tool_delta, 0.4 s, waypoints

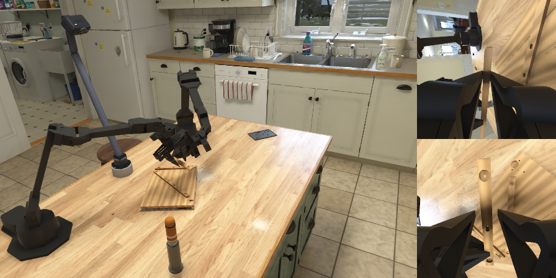R -145 622 1074, 34 92 19, -71 38 -60, 32. L -178 634 1138, -71 37 -60, 32 93 19, 9. Camera 784, -2 44 90, 100 5 0

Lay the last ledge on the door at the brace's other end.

R500501502500500500496 L500500500500500500496
